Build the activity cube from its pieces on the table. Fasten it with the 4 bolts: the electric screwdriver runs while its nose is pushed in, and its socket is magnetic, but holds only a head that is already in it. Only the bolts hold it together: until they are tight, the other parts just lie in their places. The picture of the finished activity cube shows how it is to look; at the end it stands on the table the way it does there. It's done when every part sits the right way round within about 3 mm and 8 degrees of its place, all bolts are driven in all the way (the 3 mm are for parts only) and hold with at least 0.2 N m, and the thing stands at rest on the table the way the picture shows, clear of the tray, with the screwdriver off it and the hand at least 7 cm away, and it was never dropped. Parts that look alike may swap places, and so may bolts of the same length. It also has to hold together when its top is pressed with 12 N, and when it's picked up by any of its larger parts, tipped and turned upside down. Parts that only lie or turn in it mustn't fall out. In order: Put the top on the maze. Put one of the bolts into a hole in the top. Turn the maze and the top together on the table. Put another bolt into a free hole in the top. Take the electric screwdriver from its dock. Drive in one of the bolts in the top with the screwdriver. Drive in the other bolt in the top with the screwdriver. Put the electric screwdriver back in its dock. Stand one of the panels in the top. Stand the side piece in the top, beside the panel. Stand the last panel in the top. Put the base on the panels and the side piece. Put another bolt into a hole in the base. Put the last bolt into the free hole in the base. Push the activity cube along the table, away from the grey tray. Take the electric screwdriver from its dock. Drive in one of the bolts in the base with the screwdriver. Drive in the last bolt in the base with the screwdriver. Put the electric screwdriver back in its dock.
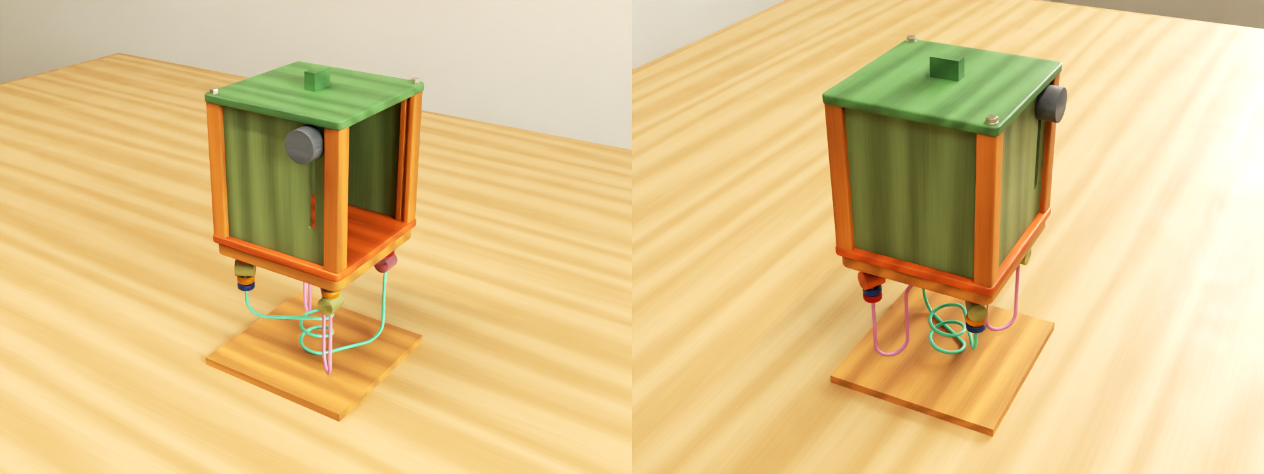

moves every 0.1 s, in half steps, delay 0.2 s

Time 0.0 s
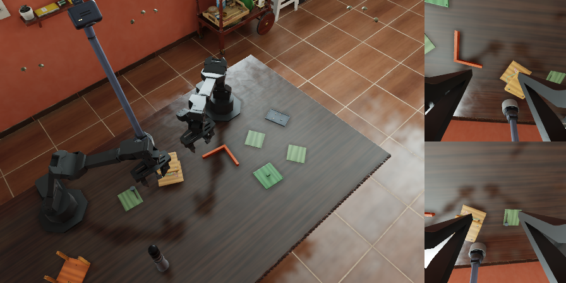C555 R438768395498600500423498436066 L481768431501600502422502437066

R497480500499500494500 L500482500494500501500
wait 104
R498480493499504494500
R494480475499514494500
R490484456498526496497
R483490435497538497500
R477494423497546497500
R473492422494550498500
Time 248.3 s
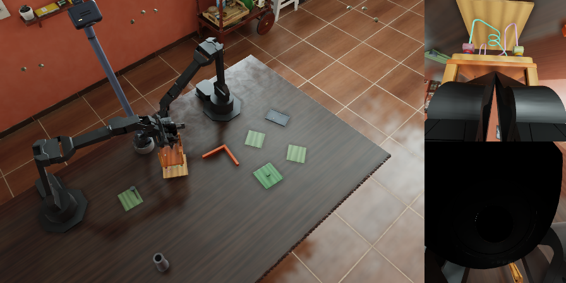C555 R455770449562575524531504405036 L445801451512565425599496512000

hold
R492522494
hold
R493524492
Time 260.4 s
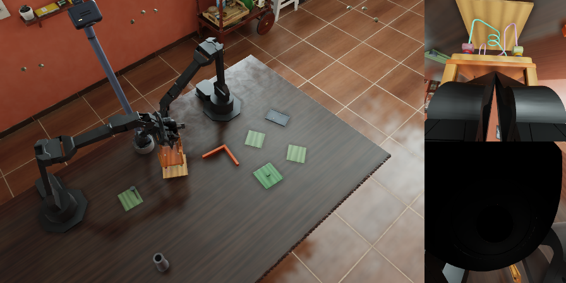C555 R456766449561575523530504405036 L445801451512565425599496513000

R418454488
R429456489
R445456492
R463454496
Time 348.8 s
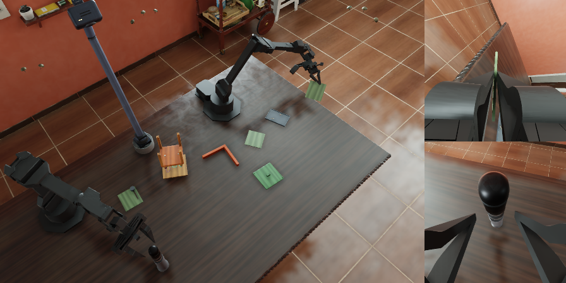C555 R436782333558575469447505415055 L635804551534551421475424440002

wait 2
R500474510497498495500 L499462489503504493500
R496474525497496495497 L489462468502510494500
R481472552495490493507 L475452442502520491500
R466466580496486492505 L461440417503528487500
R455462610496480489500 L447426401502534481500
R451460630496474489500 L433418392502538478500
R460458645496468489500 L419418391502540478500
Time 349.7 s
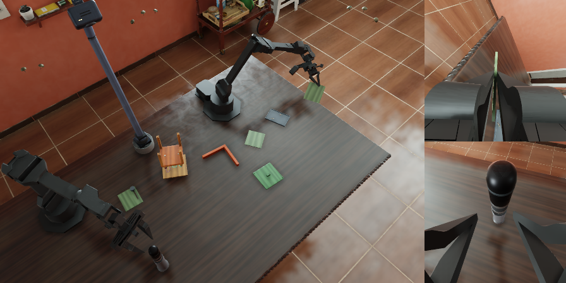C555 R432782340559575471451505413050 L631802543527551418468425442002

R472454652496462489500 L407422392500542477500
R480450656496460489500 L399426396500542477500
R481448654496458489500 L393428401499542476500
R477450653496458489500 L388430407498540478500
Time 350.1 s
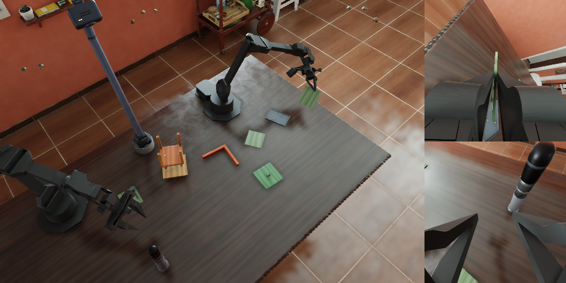C555 R426779359565573479464505407050 L621794529515550415453428450002

R470452648497456487500 L383434413496540476500
R461454644499456489500 L378438419495540478500
R453456642500456487500 L374444424493542477500
R444458637500456487500 L369450430492542478500
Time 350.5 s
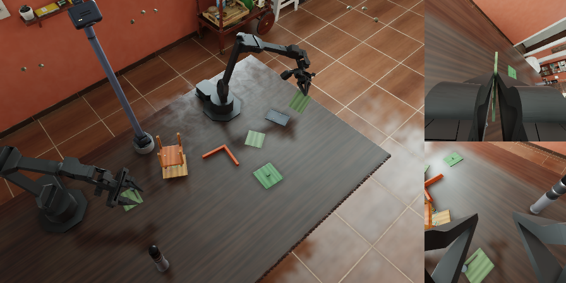C555 R423772385571570495489504401050 L602786513499547412435433465002

R435462635500454487500 L365456435492542478500
R426464630502454488500 L360462441491540480500
R419464622503454487500 L356468443491542480500
R419468607504458488500 L356472446488542480500
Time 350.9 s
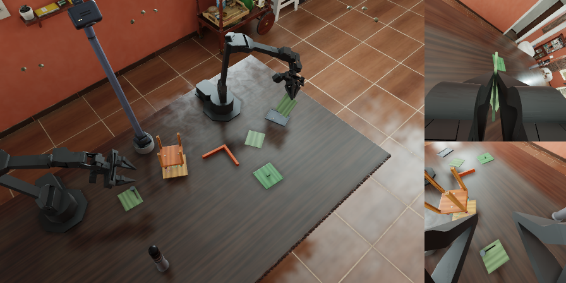C555 R414768407574567512513504401050 L582780502484545412423439483002

R424470588503462490500 L355476447488546480500
R440476562502472491500 L355480447488546480500
R457482537 L355482445489548478500
R475486518502492494500 L357484441492550478500
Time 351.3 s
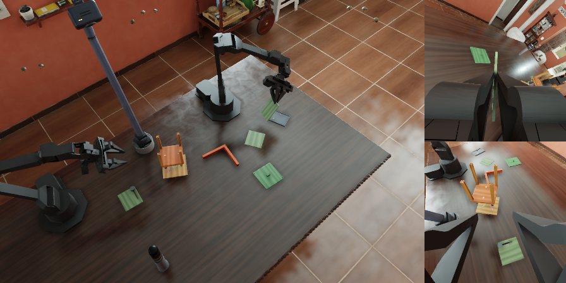C555 R404765422572563528533504406050 L563778495470542414416445502002

R489488504 L361486437492550478500
L362486435494550479500
L363482434493550477500
L366470431492548475500
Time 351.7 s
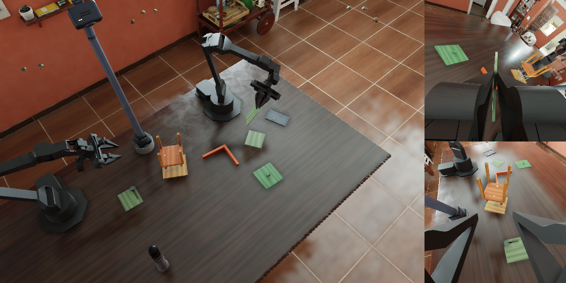C555 R398764427571562533540504408050 L538776485451543424416455530002

R500490497 L368458427489546476500
L370448429486542476500
L375442432485540477500
L378440435484540479500
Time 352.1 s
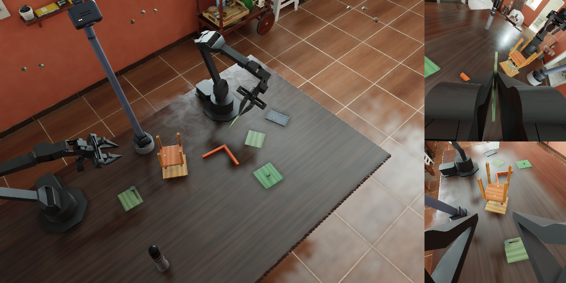C555 R398764427571562534540504408050 L519774475439547437421464550002

L382440436484540482500
L384436437485540483500
L387436437487540484500
L387436437487540484500
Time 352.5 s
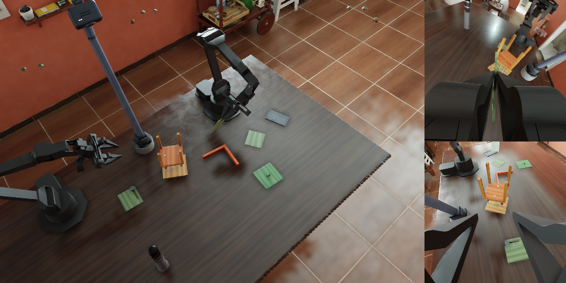C555 R398764427571562534540504408050 L497766464430551451433477571002

L385436438486540486500
L382438436486538486500
L380442432485538483500
L379446431485536483500
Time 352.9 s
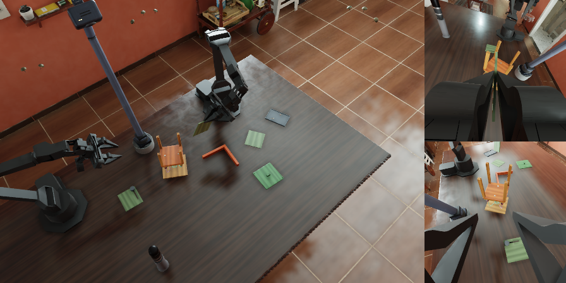C555 R398764427571562534540504408050 L482759456425555463447484583002

L376452434485536483500
L376458441487534484500
L378462448487530484500
L390466458487524487500
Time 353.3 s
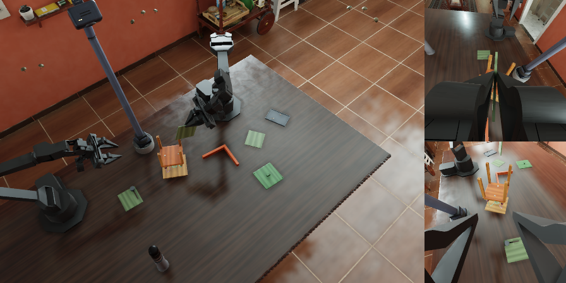C555 R398764427571562534540504408050 L461753444424561477466494594002

L408472464488518490500
L439492471489512494500
L468514476
L495526481
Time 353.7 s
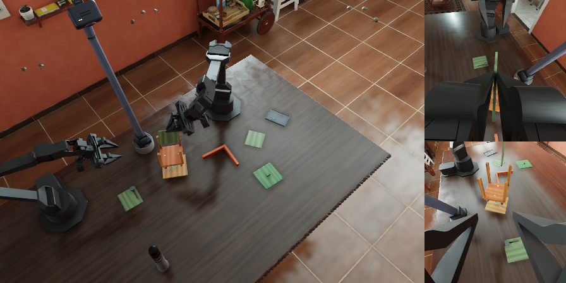C555 R398764427571562534540504408050 L445750438426566484479500598002

L513524480494498501500
L520520485
L520512488
L515504491
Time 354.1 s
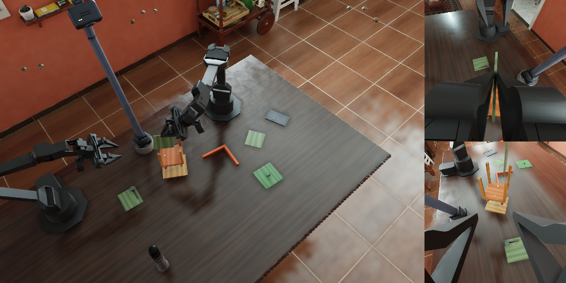C555 R398764427571562534540504408050 L442755435427567485481502598002

L505498497497500503500
hold
hold
hold
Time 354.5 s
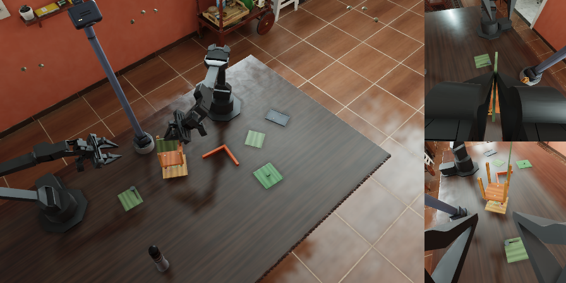C555 R398764427571562534540504408050 L445758434427567484480502598002

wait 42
L503484500
L506476502492502504500
L507470503
L510472503
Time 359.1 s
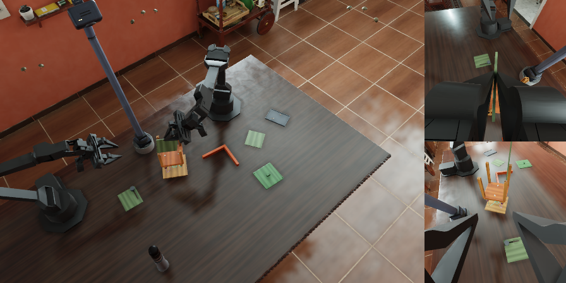C555 R398764427571562534540504408050 L445758434427567484480502598002

L512478502
L510488498
L508496496496500502500
L507496495
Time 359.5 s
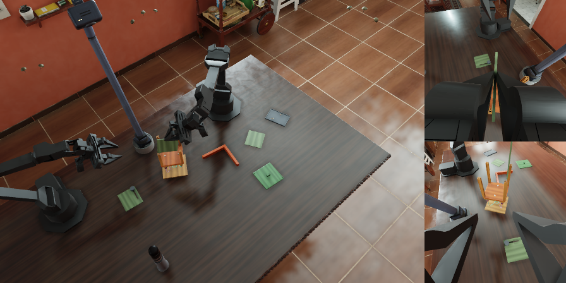C555 R398764427571562534540504408050 L446758434427566484481502598002

L504494495
L505496494
hold
L505496494
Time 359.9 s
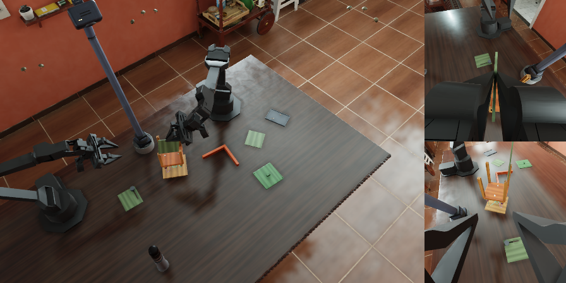C555 R398764427571562534540504408050 L447759433427566484482503598002

L504492495
L500484497497502500500
L494478501496504499500
L494474501495506496500
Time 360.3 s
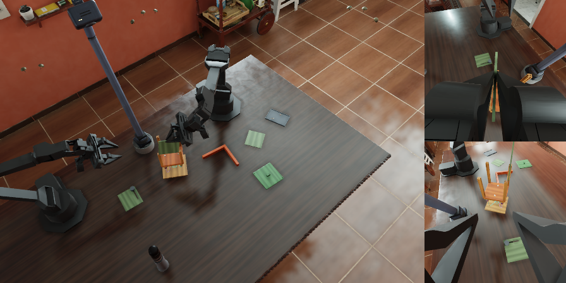C555 R398764427571562534540504408050 L447760433427567485482503598002

L493474502495506496500
L493476502495506496500
hold
hold
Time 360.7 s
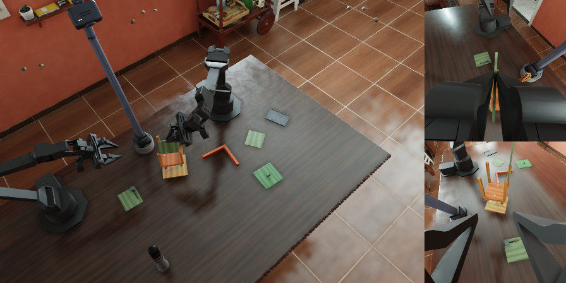C555 R398764427571562534540504408050 L447760433428568487485503599002

hold
L494480501496502502500
hold
hold
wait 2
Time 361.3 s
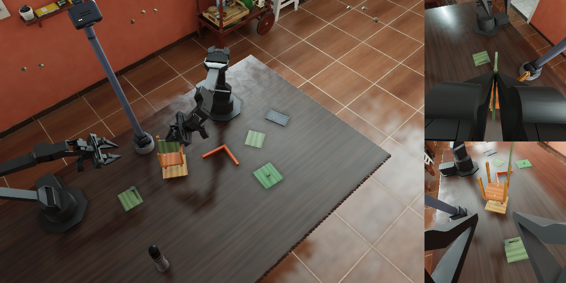C555 R398764427571562534540504408050 L446760433429569488486503599002

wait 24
L493480499494500501500
L491482498496500499500
L488482498497500497500
L487484500497500495500
hold
L492482501495500496500
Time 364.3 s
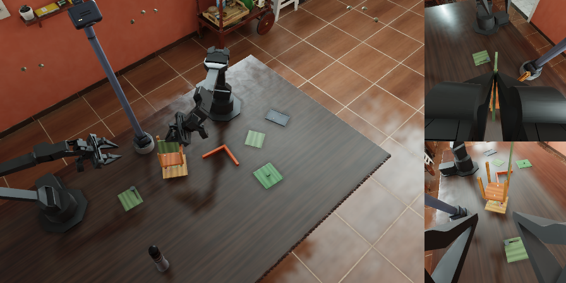C555 R398764427571562534540504408050 L446760433430571488486502599002

L494480501496502499500
hold
L498480499496504502500
L501480498
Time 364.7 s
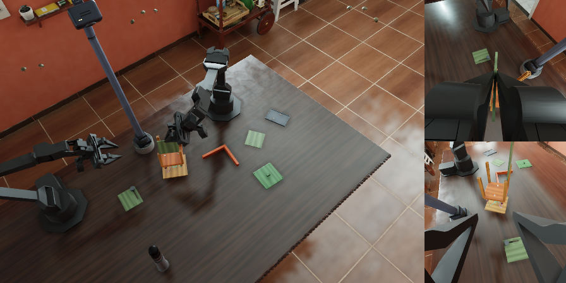C555 R398764427571562534540504408050 L446760433432573489486503599002

L503480497494506501500
L504480498493506502500
L503480497493506502500
L501480498
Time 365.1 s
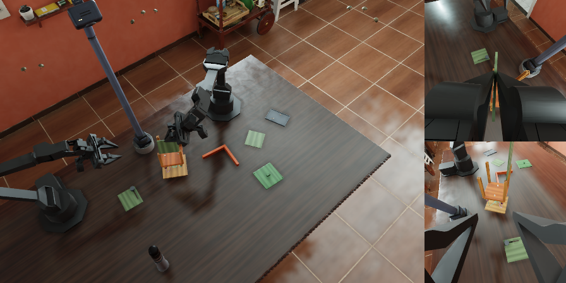C555 R398764427571562533540504408050 L445760433432573491489503599002

L500478503496502502500
L499476507496500502500
L498476509496498502500
L499476507496496502500
L498476506494494501500
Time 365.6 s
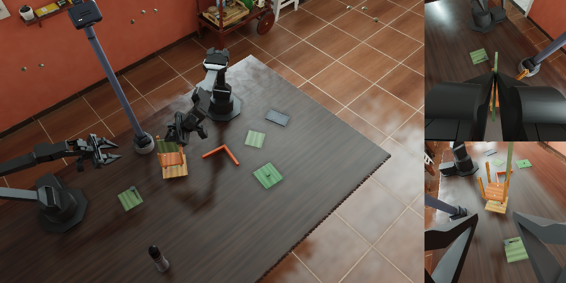C555 R398764427571562533540504408050 L445760434432573492491503600002

L498476506494494501500
L498478506494494501500
L498478506494494501500
hold
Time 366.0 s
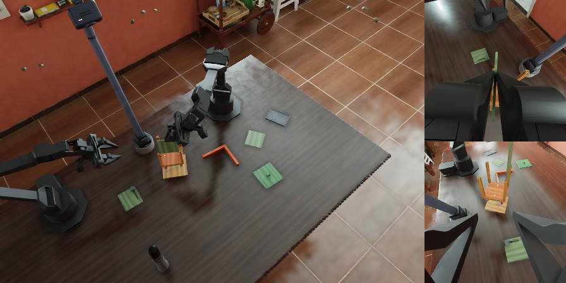C555 R398764427571562533540504408050 L445760433433573490488503599002

L499478507494496501500
L497478503494498501500
L496480499496500499500
L496482499496502499500
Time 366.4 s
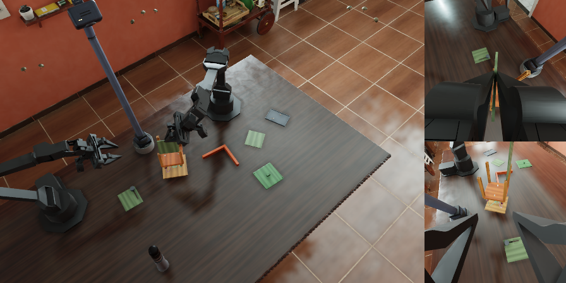C555 R398764427571562533540504408050 L445760433433574489486503599002

L496482499496504499500
hold
L496484499496504499500
hold
